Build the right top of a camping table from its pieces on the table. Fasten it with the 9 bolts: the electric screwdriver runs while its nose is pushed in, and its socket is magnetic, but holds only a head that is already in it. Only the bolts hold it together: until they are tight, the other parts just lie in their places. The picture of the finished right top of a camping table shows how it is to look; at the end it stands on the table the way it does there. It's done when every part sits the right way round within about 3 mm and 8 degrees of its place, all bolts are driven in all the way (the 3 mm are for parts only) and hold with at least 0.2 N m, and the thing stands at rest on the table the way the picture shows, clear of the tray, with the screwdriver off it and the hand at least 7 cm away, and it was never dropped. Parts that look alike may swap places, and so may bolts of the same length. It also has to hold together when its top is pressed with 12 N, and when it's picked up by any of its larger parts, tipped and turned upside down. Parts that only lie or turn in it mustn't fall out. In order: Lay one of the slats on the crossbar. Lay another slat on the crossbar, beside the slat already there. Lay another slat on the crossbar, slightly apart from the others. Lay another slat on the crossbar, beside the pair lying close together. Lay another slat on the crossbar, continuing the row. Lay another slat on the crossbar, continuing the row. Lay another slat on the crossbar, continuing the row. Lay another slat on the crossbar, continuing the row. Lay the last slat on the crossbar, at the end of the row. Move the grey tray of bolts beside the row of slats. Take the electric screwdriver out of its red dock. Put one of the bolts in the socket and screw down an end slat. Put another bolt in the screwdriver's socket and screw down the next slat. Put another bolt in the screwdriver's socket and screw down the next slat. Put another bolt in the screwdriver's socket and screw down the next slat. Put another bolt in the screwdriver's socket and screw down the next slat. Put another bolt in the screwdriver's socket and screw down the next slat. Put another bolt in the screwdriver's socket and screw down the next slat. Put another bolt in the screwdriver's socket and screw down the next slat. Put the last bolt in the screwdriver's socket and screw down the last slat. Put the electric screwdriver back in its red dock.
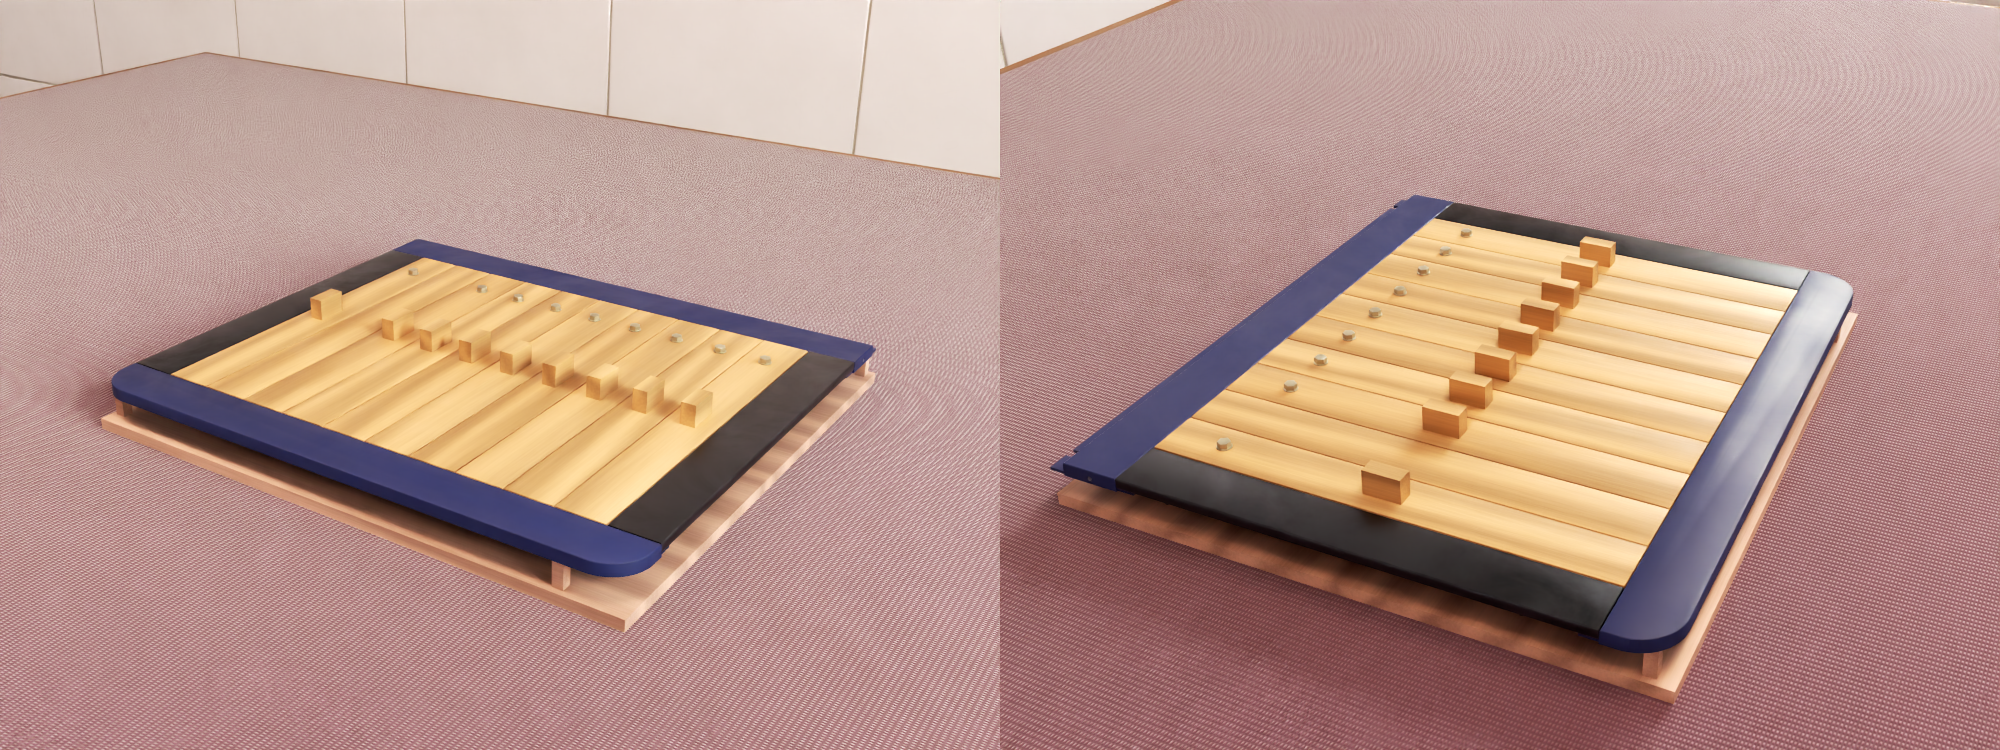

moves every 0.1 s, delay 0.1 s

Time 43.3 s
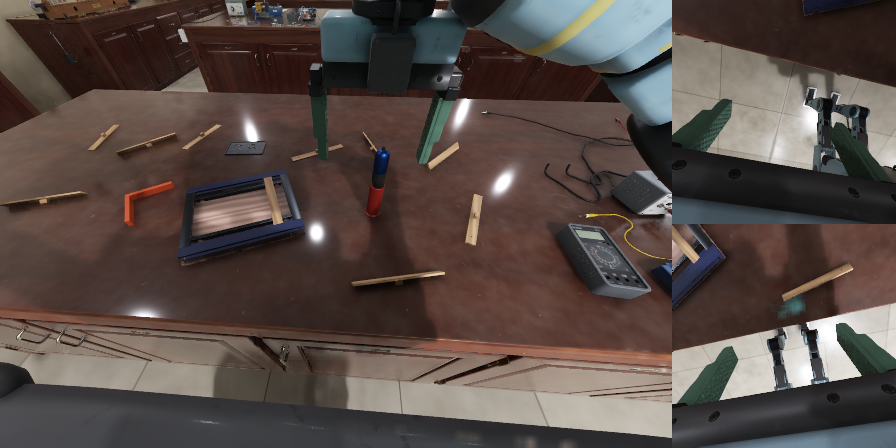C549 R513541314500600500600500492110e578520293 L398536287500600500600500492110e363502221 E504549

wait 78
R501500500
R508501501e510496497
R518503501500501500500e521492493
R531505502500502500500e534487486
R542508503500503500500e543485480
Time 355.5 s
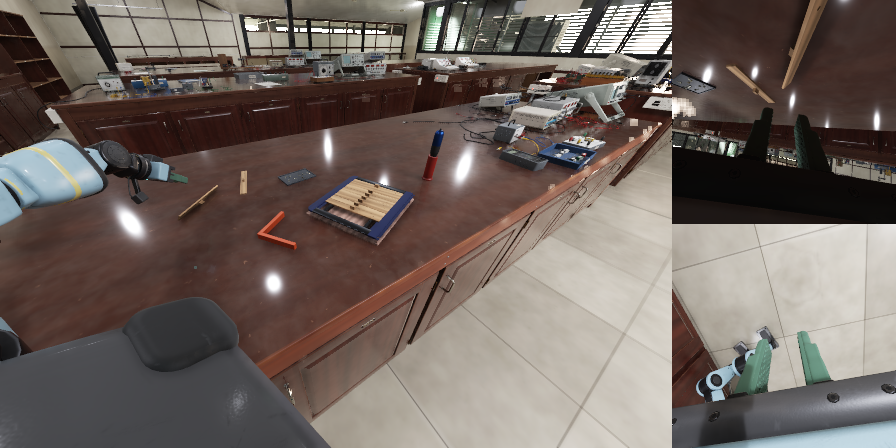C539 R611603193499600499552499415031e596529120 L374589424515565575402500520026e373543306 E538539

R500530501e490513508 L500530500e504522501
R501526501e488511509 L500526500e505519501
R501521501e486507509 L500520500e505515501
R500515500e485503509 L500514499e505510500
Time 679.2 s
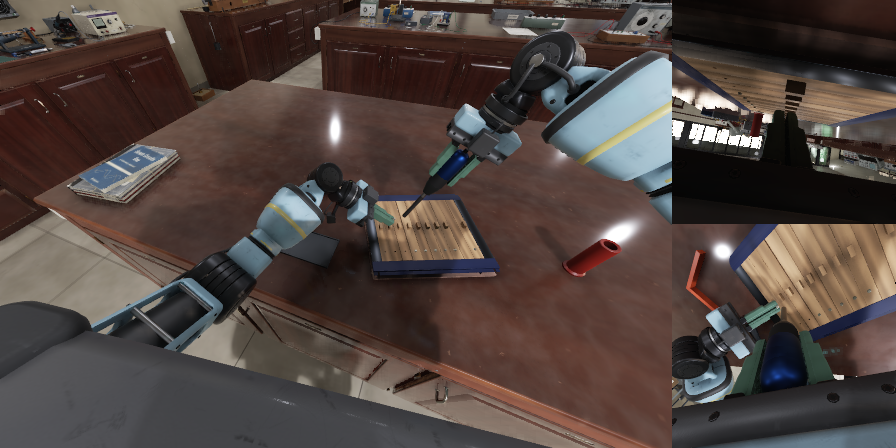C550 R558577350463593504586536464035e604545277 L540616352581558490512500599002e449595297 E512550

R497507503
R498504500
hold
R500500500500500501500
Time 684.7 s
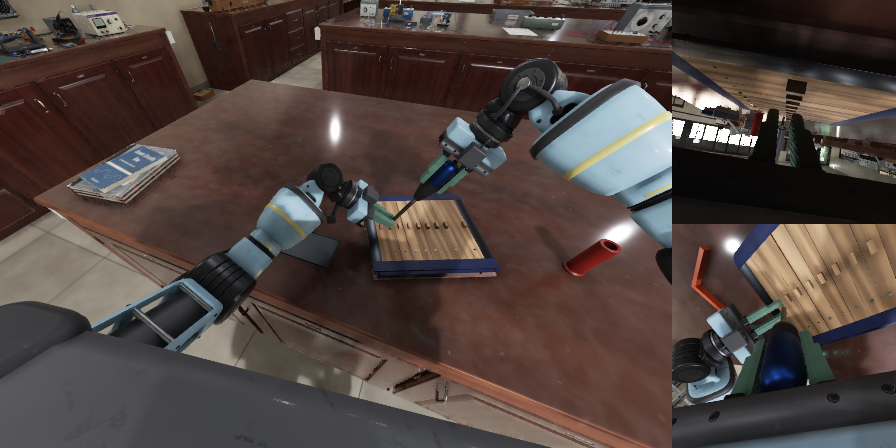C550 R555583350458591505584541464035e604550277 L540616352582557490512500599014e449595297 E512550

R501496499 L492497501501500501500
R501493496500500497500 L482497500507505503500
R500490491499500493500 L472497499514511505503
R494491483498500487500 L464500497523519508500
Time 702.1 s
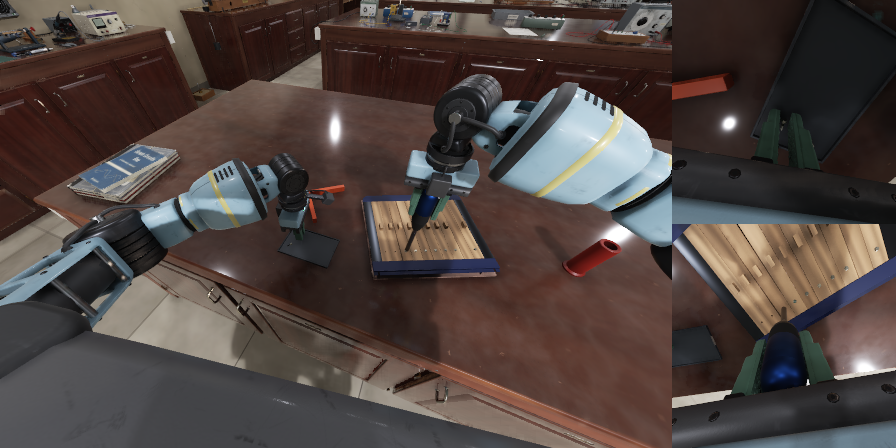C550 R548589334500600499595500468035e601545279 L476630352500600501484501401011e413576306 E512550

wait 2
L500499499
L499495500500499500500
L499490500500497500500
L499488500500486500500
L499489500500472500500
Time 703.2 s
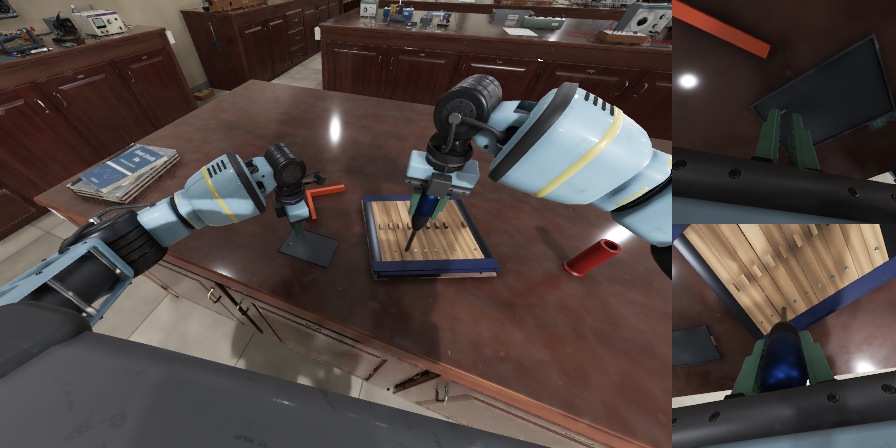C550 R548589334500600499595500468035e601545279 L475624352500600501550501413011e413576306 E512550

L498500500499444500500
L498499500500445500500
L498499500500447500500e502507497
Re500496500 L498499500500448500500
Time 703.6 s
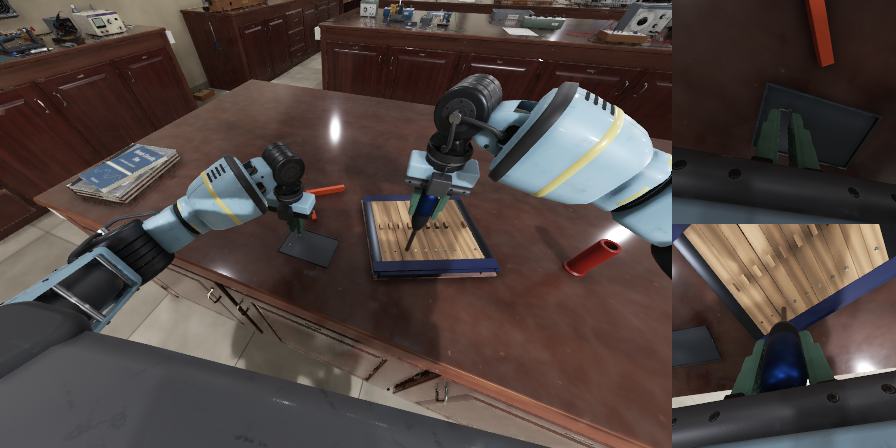C550 R548589334500600499595500468035e601545279 L474624352500600500598500479011e415581304 E512550

L498499500500448500500
L498499500500446500500
R500499500 L498499500500445500500
L497499501500445500500
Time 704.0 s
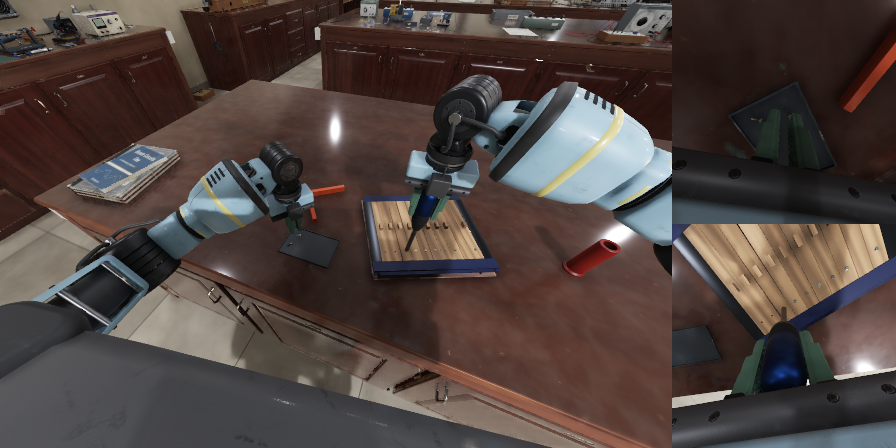C550 R548590334500600499595500468035e601545279 L473624352500600500583500556011e416585303 E512550

L498501500500450500500e498500500
L498502500500455500500e492491504
L498503501500469500500
L499504500500483500500
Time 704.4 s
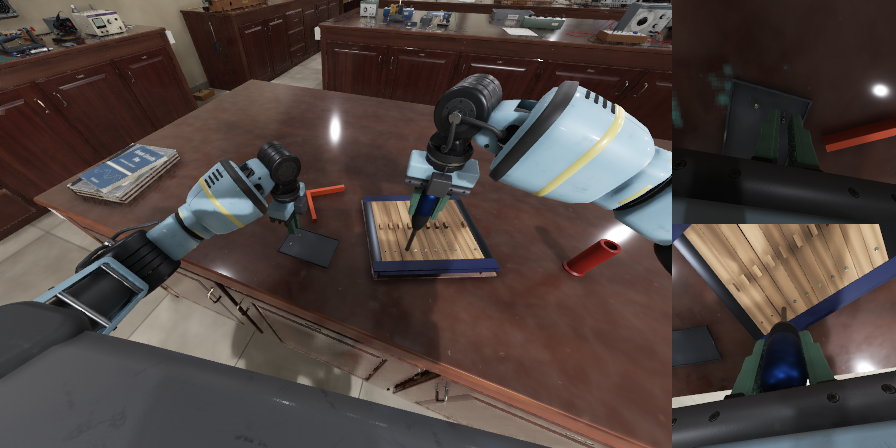C550 R548589334500600499595500468035e601544279 L472624352500600500526500597011e416585302 E512550

hold
L500501500500498500500
hold
hold
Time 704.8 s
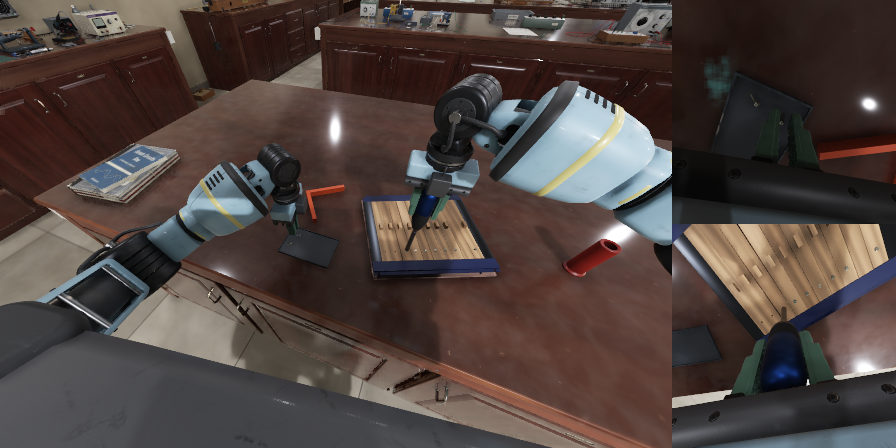C550 R548589334500600499595500468035e601544279 L472625352500600500516500599011e416586302 E512550

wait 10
R500497500500501500500 L500501499500500500503
R500493499500502500500 L501505499500501500500
R499489499500503500500 L501508500
R499487500500504500500 L501511500501501500495
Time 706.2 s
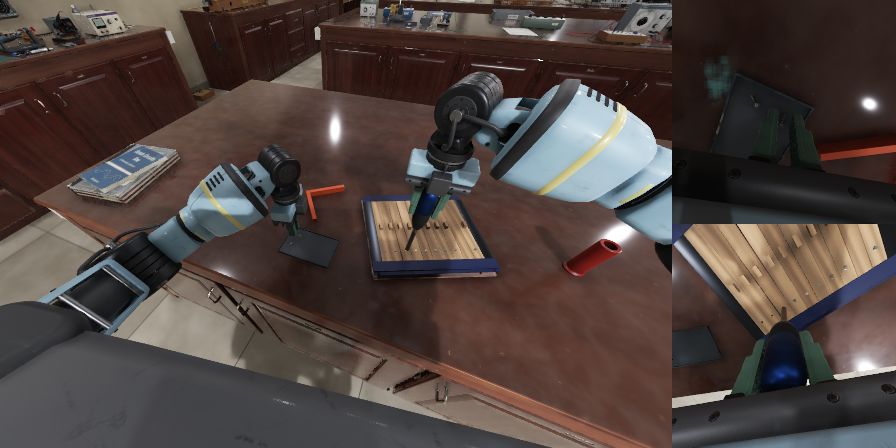C550 R548588334500600499594500466035e601544279 L472626352500600500517500599014e416586302 E512550

R499489500500503500500 L501511500
R500494500 L500508500
L500504500
L501502500
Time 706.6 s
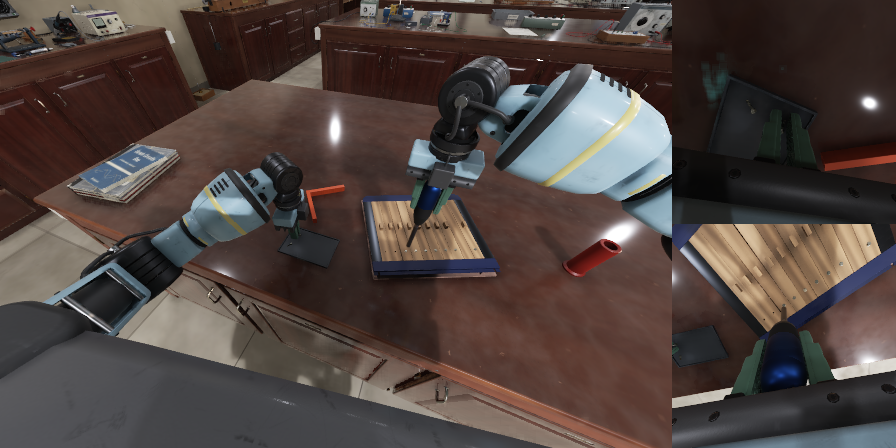C550 R548584334500600499593500463035e600542280 L473630352500600500518500598008e416588301 E512550

hold
hold
L500502500500500500497
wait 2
L500502500500500500497
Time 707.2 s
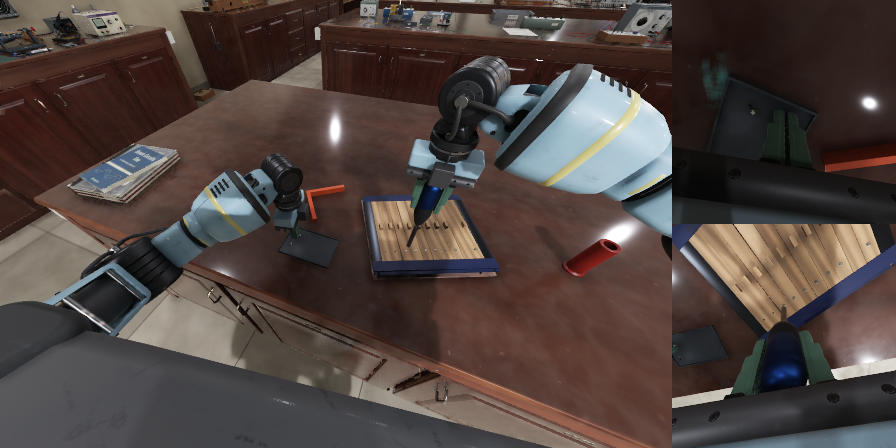C550 R548584334500600499593500463035e600542280 L473630352500600501518499598002e416588301 E512550

hold
hold
L501502501500500500505
hold
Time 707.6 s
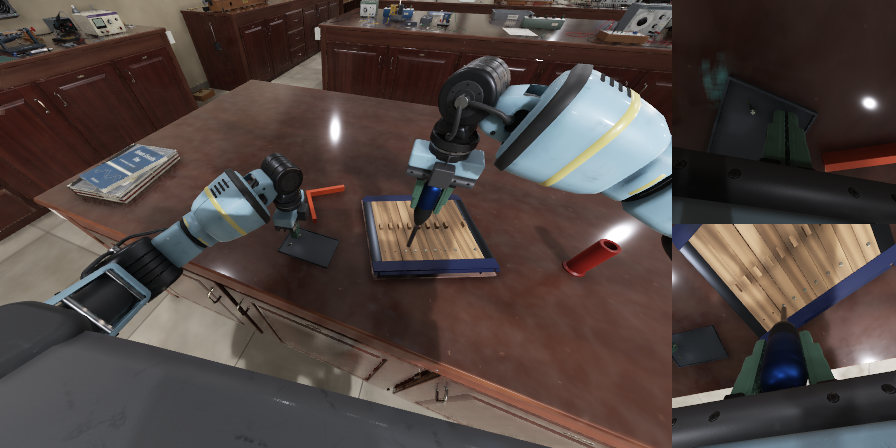C550 R548584334500600499593500463035e600542280 L473630352500600501518499598002e416588301 E512550

hold
L500502500
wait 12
L500501500
L500498500
L500493500
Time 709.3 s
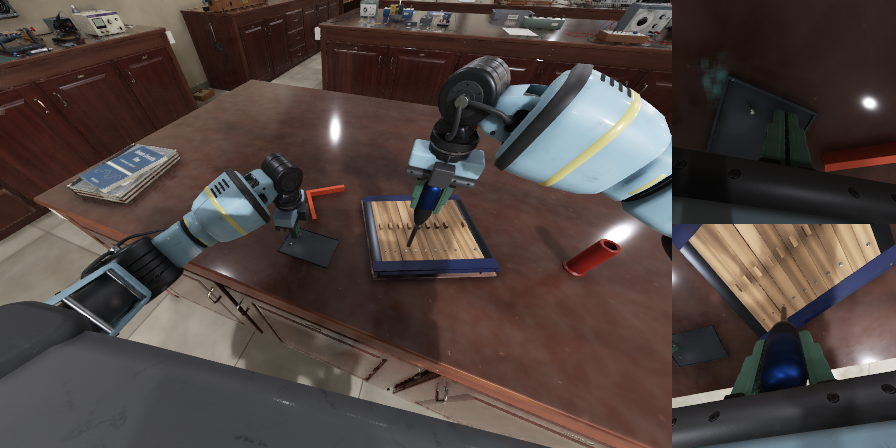C550 R548584334500600499593500463035e600542280 L473630352500600500518500598002e417588301 E512550

L501483500e498492505
L504475500500500498500
L515476500499500494500
L529480500498499489500
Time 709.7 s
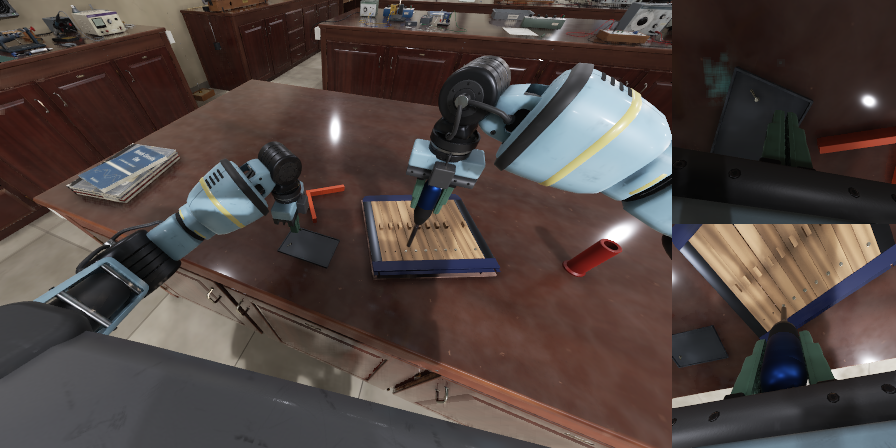C550 R548584334500600499593500463035e600542280 L474622352502600501518499598002e416585302 E512550

L543488500498499483500
R500499500 L552493500498499479500
L554496500497499478500
L553497500497498478500e520509496
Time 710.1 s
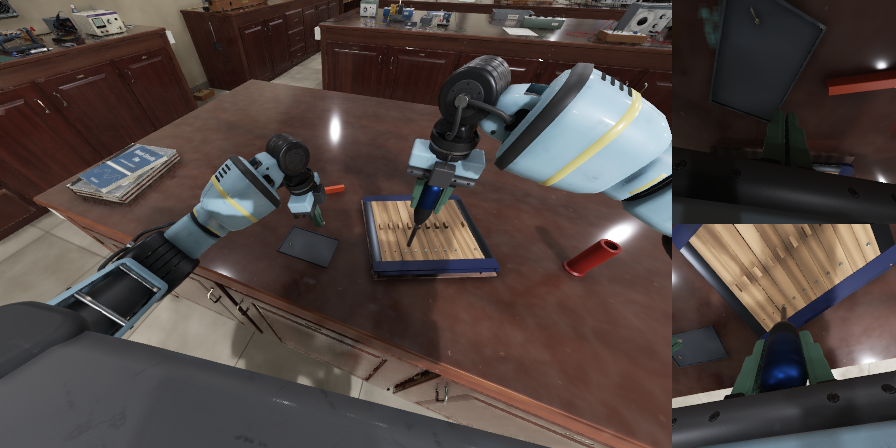C550 R548584334500600499593500463035e600542279 L494617352528596497516499599002e424587303 E512550

L553497500497498477500
L554496500498499477500
L556496500498499476500
L555495500497499477500
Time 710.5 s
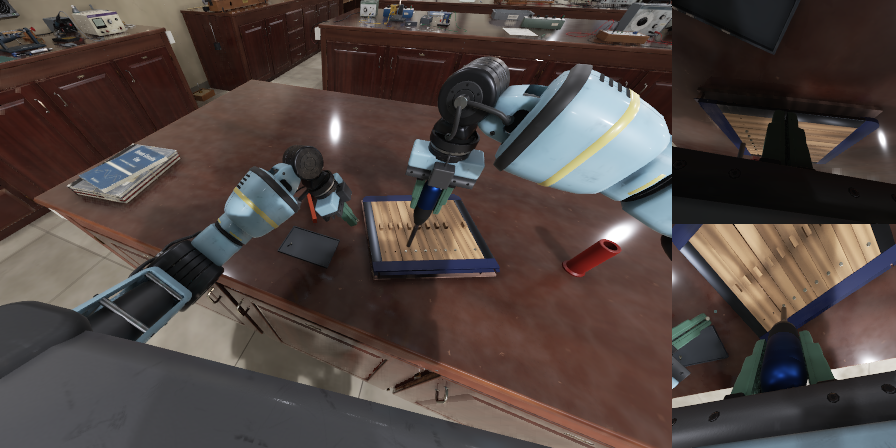C550 R548584334500600499593500463035e600542280 L517616352558581493514498599002e434592301 E512550

L550496500497499479500
L543498500498499482500
L528502500499499488500
L514504500499499494500
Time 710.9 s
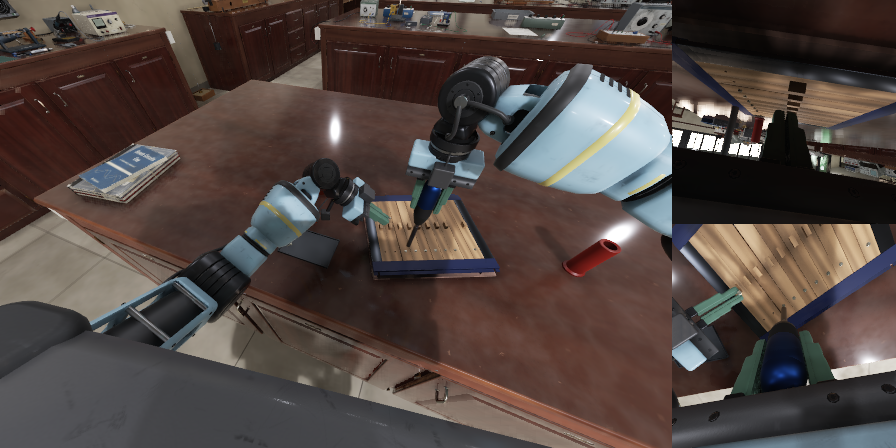C550 R548584334500600499593500463035e600542280 L538615352579560490513500599002e446595297 E512550

hold
L501501500500500499500
hold
hold
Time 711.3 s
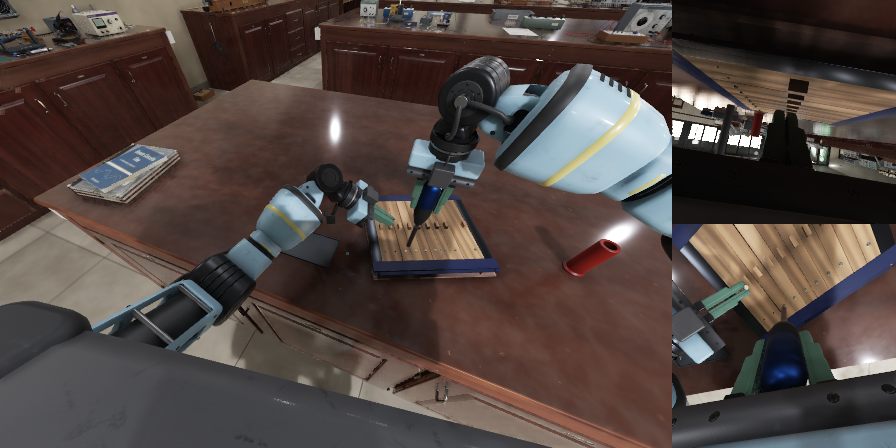C550 R548584334500600499593500463035e600542280 L540616352581557491512500599002e449596296 E512550

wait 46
R502497503501500502500
R505494508501500506500
R511490516501500512500
R517485524502500518500
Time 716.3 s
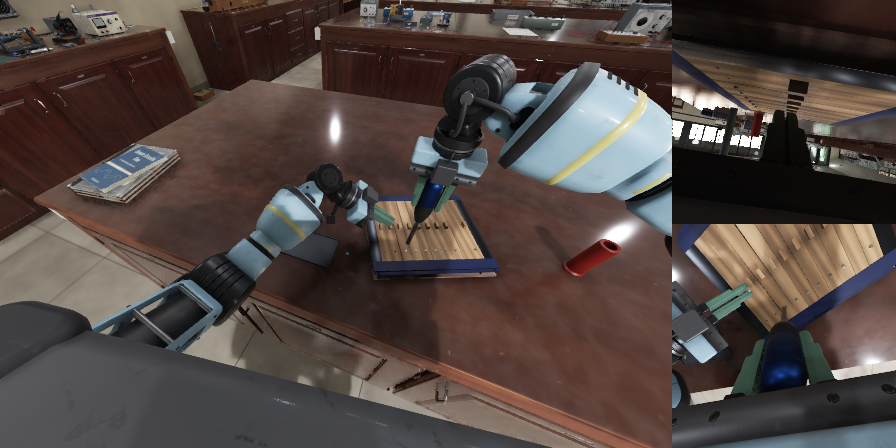C550 R549583336496600500593504463035e601542279 L540616352581557491512500599002e449596296 E512550

R519483529503500521500
R519485530503500521500
R513493523502500516500
R505502514502501510500
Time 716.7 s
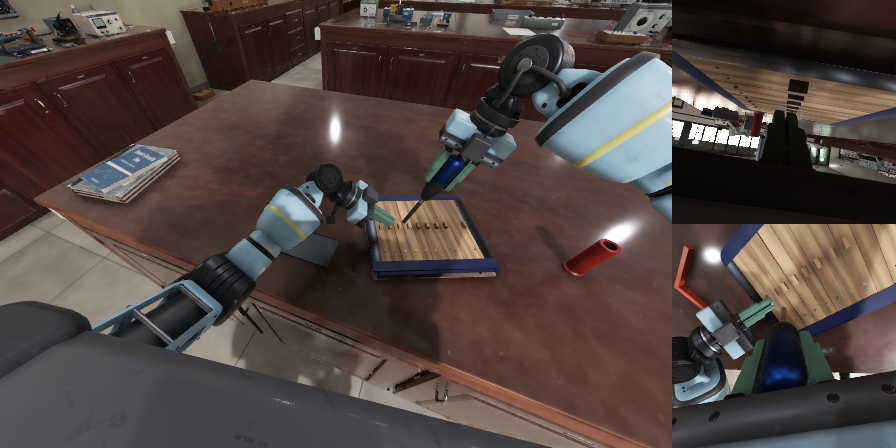C550 R556577347467594503587532463035e604544277 L540616352581557491512500599002e449596296 E512550

R499507506501500504500
R498506502
R497504500500500500500
hold
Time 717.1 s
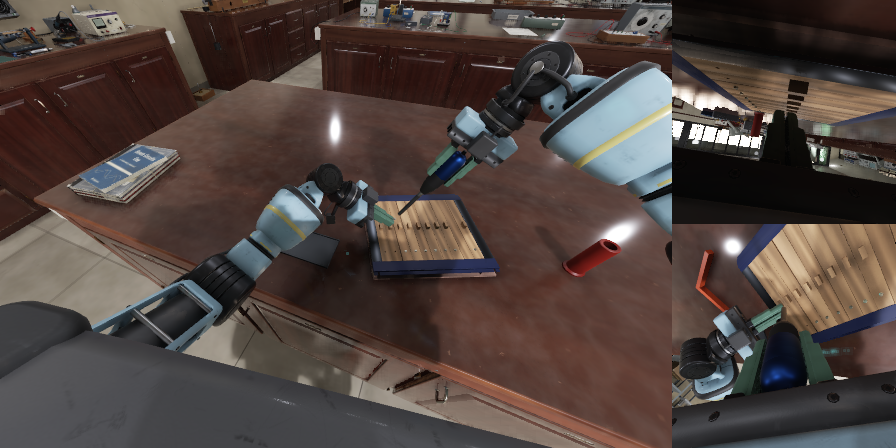C550 R557579351458591505584540464035e604547277 L540616352581557491512500599002e449596296 E512550

hold
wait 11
R499500499
R498501497
R497501497
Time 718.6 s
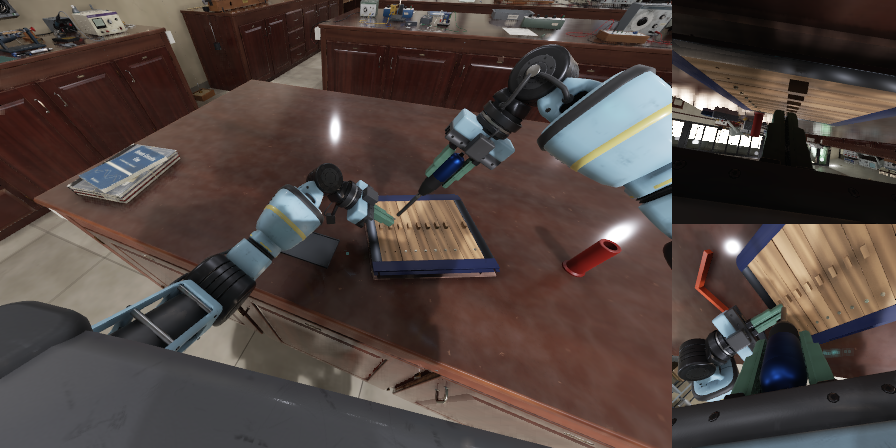C550 R557580351458591505584540464035e604547277 L540616352581557491512500599002e449596296 E512550

R496502497
R496502498 L500499500
R498502499
R499501500
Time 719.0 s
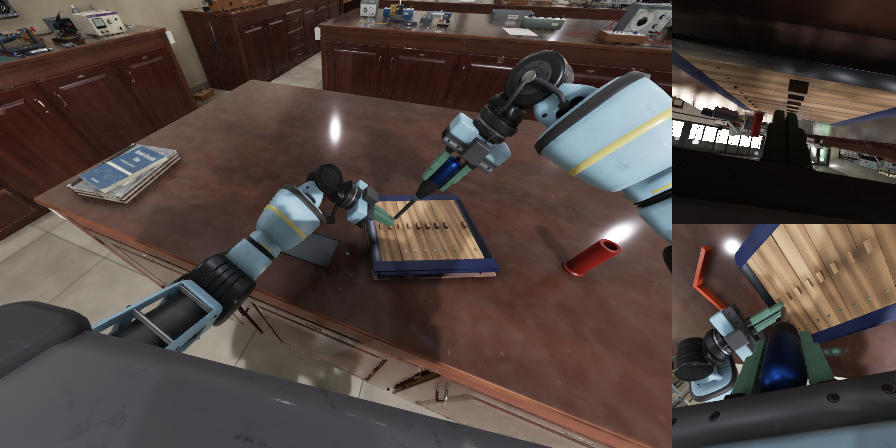C550 R555581350458591505584540464035e604548277 L540616352581557490512500599002e449596296 E512550

R498502500
R498503500
R497505500
R497506500
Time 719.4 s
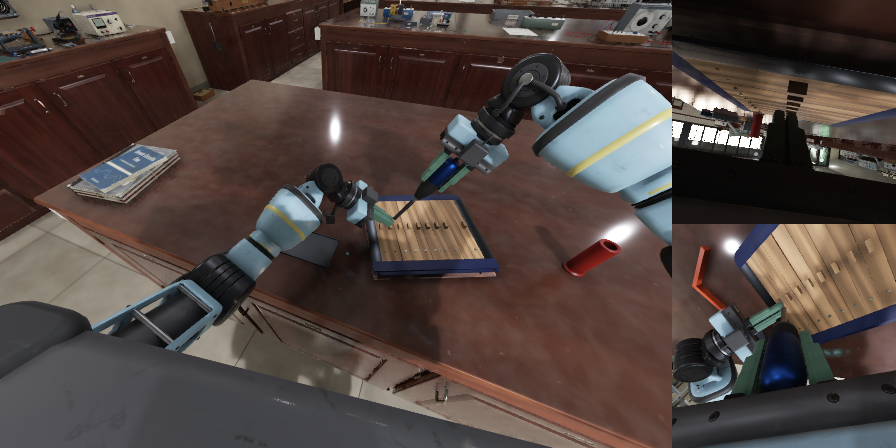C550 R555582350458591505584540464035e604549277 L539616352581558491512500599002e449596296 E512550

R497506500 L501497499
R497506500
hold
hold
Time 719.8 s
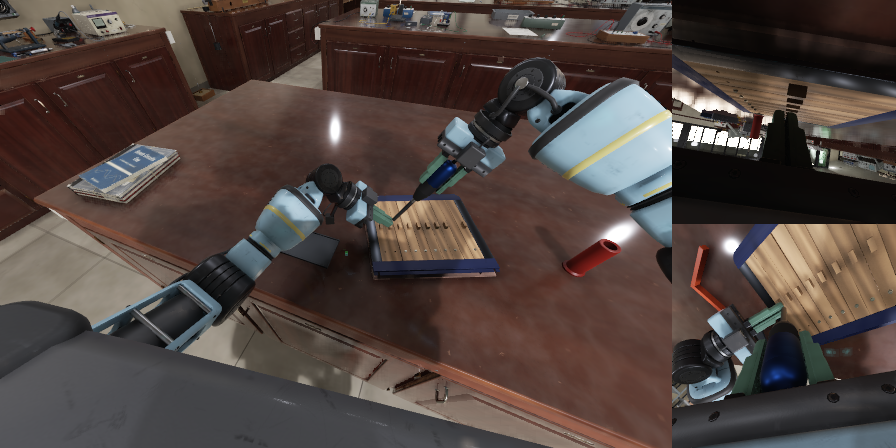C550 R554583350458591505584540464035e604549277 L539617352581558491512500599002e449596296 E512550

hold
hold
R499502500
R500500500
R501498500
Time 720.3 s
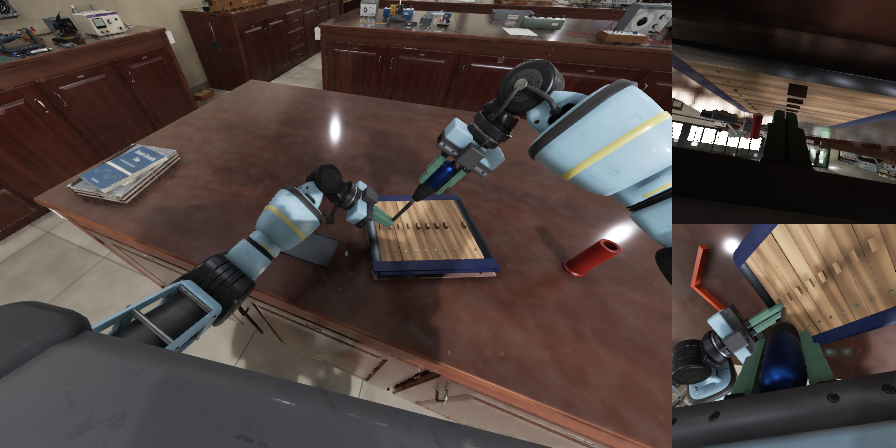C550 R554583350458591505584540464035e604549277 L539617352581558491512500599002e449596296 E512550

R501498500
R500499500
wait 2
R500500500
hold
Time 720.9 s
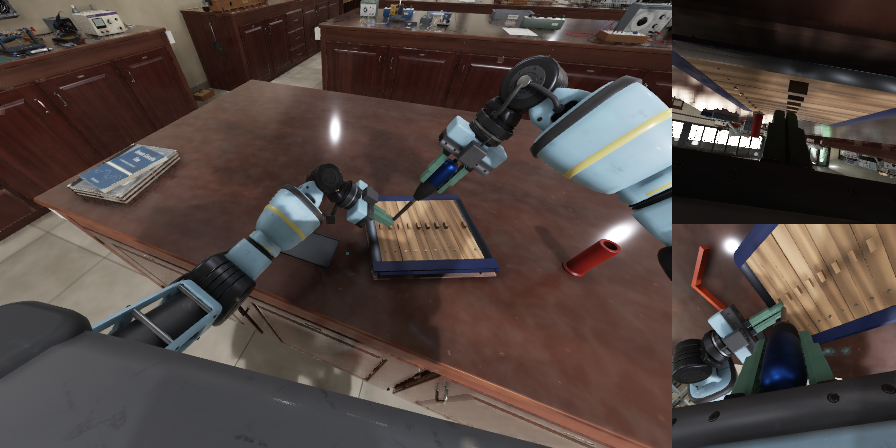C550 R555582350458591505584540464035e604549277 L540616352581558491512500599002e449596296 E512550

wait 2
R499501500
R498502500
R498504500
R497505500
R497505500
R498504500
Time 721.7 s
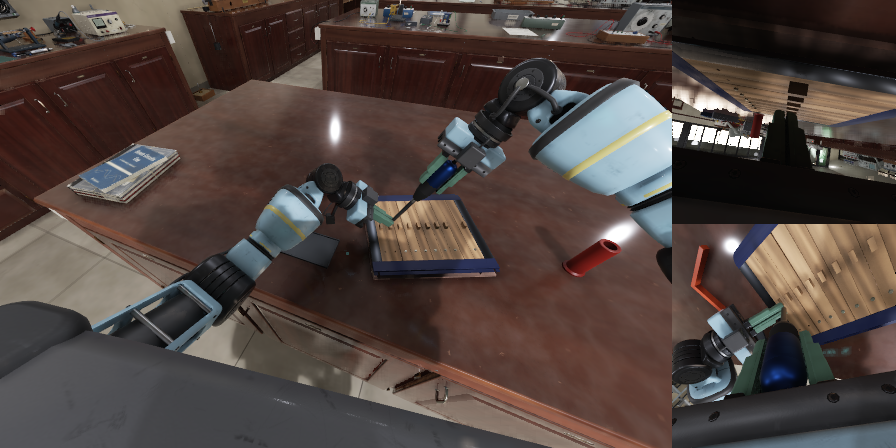C550 R554583350458591505584540464035e604549277 L539616352581558491512500599002e449596296 E512550

R498504500
hold
R498502500
R499500500
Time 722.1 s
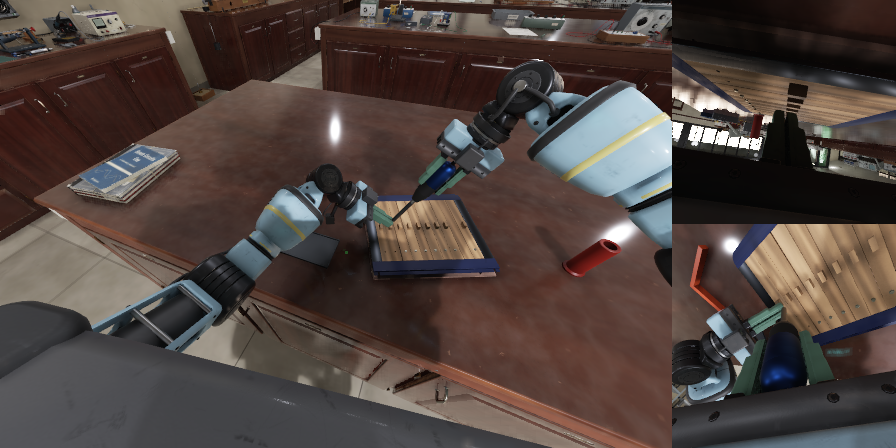C550 R554584350458591505584540464035e604550277 L539617352581558490512500599002e449596296 E512550

R500498500 L502496500500500499505
R500497500
R500497500 L501498500501500499505
L501499500501500499490
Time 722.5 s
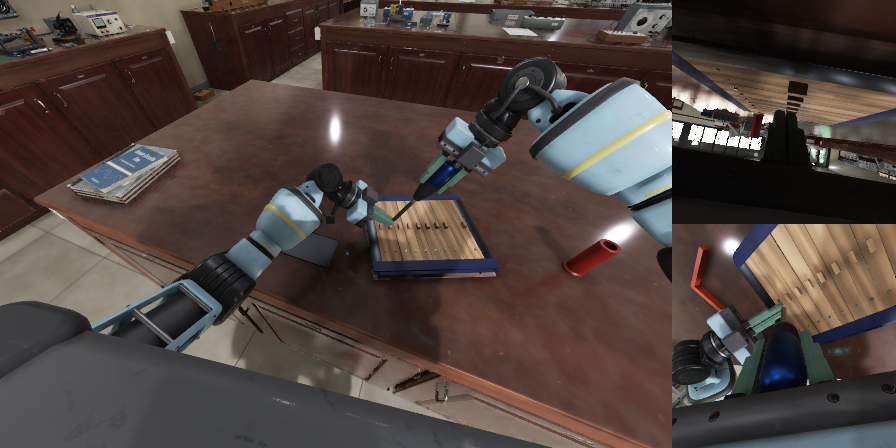C550 R555583350459591505584540464035e604549277 L539616352581558490512500599000e449596296 E512550

hold
L500499499
R500499500500500501500
hold
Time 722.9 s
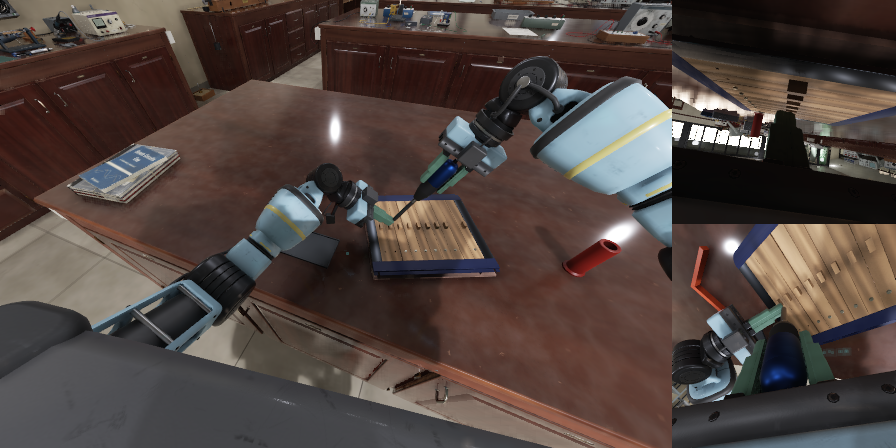C550 R555583350459591505584540464035e604549277 L540616352581558491512499599000e449596296 E512550

hold
hold
hold
hold
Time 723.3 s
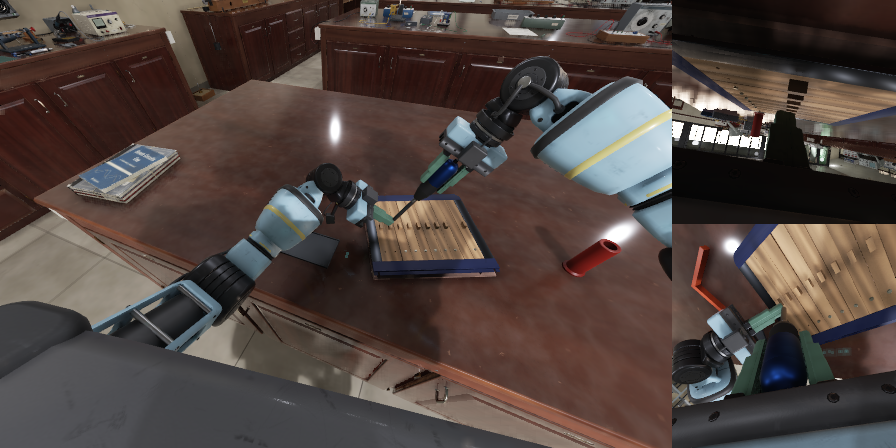C550 R555583350458591505584540464035e604549277 L539616352581558491512499599000e449596296 E512550

hold
hold
hold
hold
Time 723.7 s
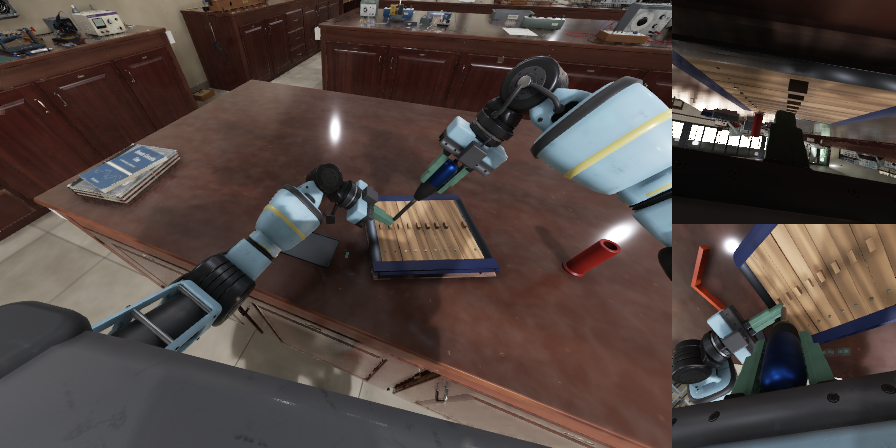C550 R555583350458591505584540464035e604549277 L539616352581558491512499599000e449596296 E512550

hold
L501500500500500500514
hold
hold
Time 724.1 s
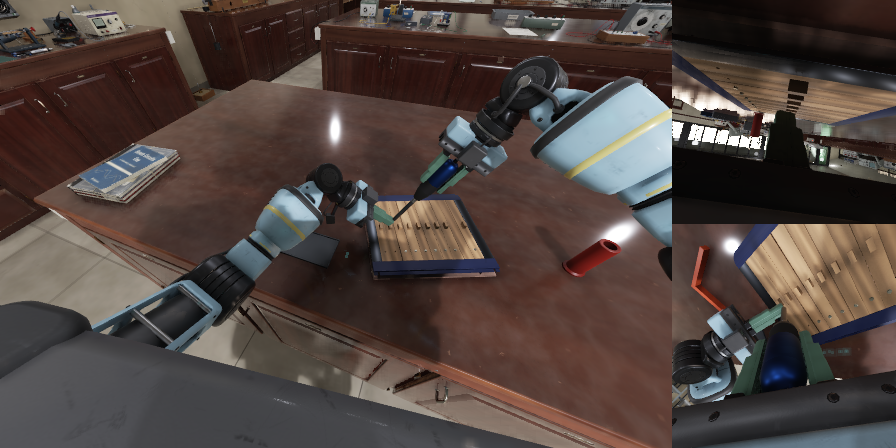C550 R555583350459591505584540464035e604549277 L540616352581558491512499599000e449596296 E512550

hold
L499501500
hold
R500498500 L498500500
R501496500 L494498501
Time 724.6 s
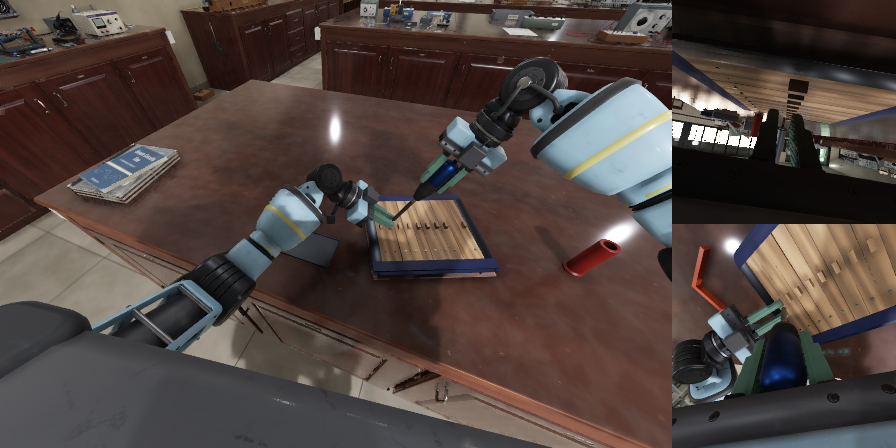C550 R555583350458591505584541464035e604549277 L540616352581558491512499599014e449596296 E512550

R501494498500500499500 L487497501502502501500
R499492495500500497500 L478497500509507503500
R494492489499500492500 L470499498518514506503
R484493481498500485500 L463502496527523510500e470494507
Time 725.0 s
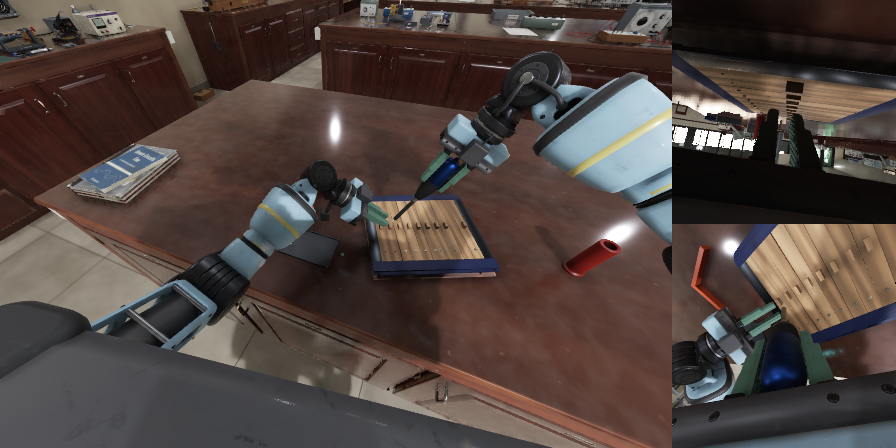C550 R554581349460592505585539464035e604548277 L534615352580560491516493598014e445596297 E512550

R476497474497500479500 L459504494533531513495
R473500472497500478500 L455504494535537515500
R477504476498500481500 L455504494534540516500
R486509484499499488500 L456504493530541516500
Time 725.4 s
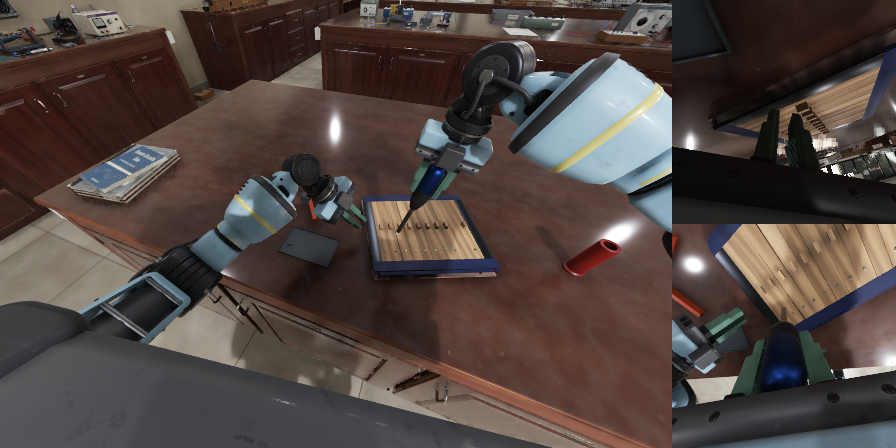C550 R546580339487599501592512462035e600542280 L517616350563577492559459570012e431593300 E512550

R493511492499500494500 L458503493526541516500
R497510497499500498500 L458502494523543516500
R499507500 L457502495519545516500
R500503500 L456503495516546516500
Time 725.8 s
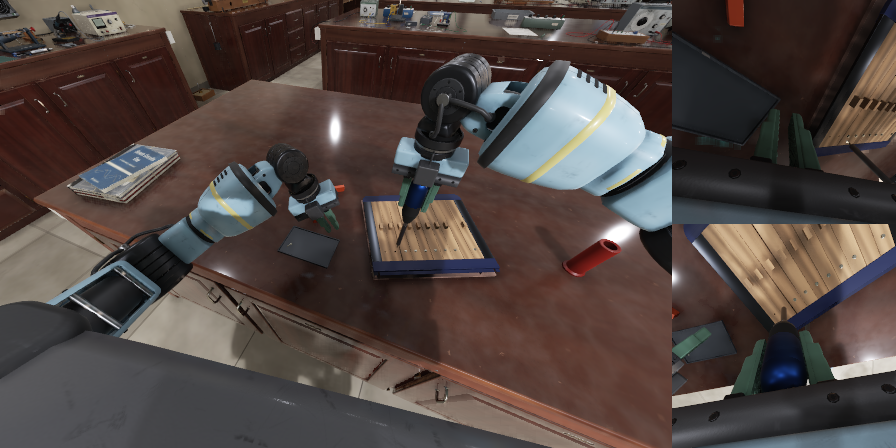C550 R541584335500600500593500463035e596542282 L498617348539592496592461502012e419587302 E512550

L457502494513546516500e478480504
L459502494510545517500
L463505495507541516500
L473512497504530511500
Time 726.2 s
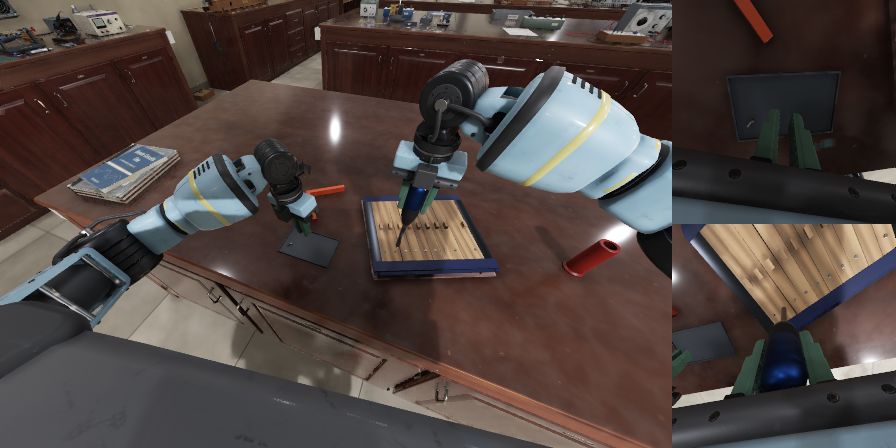C550 R541585335500600500593500463035e596543282 L479619345512599498575489435012e410579304 E512550

L484515498501519507500
L493514499
L499510500
R500499500 L501505499500500500500
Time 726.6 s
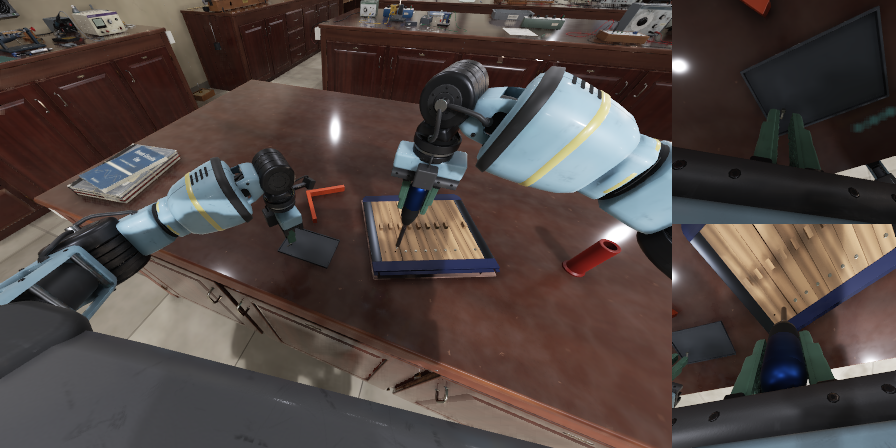C550 R541585335499600500593500463035e596543282 L471624345500600500552500415012e406578303 E512550

hold
hold
hold
hold
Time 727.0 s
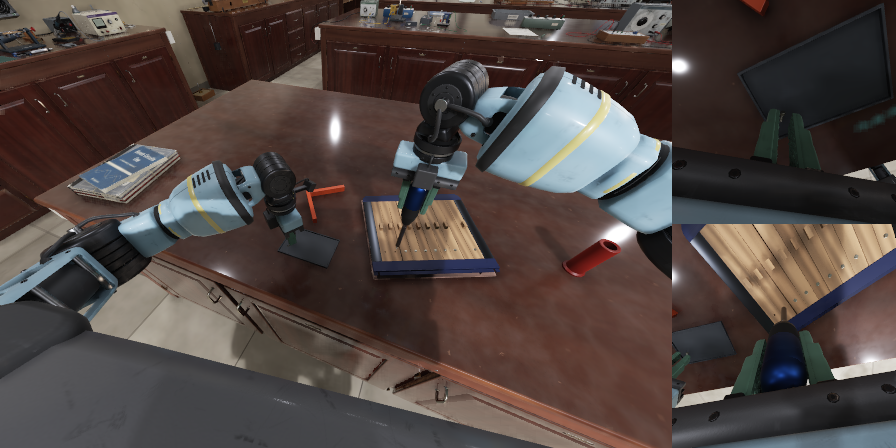C550 R541585335499600500593500463035e596543282 L471625344500600500552500415012e407578303 E512550

hold
hold
hold
hold
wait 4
